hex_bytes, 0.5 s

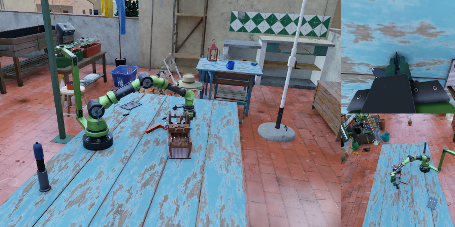R 138 796 1601, 0 100 0, 8 0 -100, 14. Camera 811, 2 40 92, 100 -4 0

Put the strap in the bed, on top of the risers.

7FF7FB7FC800800800FFF
